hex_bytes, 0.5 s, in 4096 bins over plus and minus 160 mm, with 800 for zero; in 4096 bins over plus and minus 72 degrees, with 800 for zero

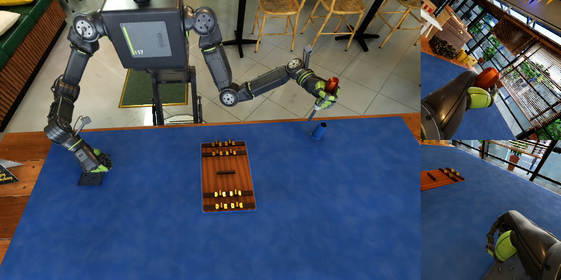R -426 767 374, 37 91 17, 43 0 -90, 0, tips 18 39 106, 20 52 108, 6 45 64, -11 43 57, -22 41 51. L 361 520 454, -30 -3 -95, -95 9 30, 0, tips 36 -65 102, 20 -37 69, 5 -36 69, -9 -32 65, -22 -30 63. Base. Camera 824, -2 85 53, 100 2 0

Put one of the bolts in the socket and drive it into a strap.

C38ABB808716B0A91BFFF8008008008008008008008008008008008008008008009FFC76AA277D818815FFF800800800800800800800800800800800800800800800800800800
